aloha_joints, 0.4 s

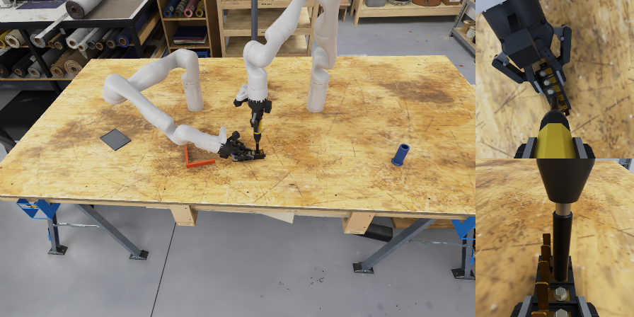R joints -28 82 -56 105 -11 22 115, 447 -11 27, -15 87 -48, 99 17 1, 36. L joints 22 32 -24 88 13 63 55, 444 34 195, 0 -1 -100, -97 24 0, 31. Camera 1360 70 965, -68 -10 -73, -8 99 -5
[0.388, 0.558, -0.414, 1.535, 0.234, 1.097, 0.962, 0.36, -0.482, 1.428, -0.969, 1.834, -0.184, 0.379, 2.001, 0.42]

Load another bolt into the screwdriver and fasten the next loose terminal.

[0.389, 0.566, -0.412, 1.545, 0.237, 1.082, 0.959, 0.24, -0.478, 1.428, -0.960, 1.832, -0.183, 0.379, 1.997, 0.31]
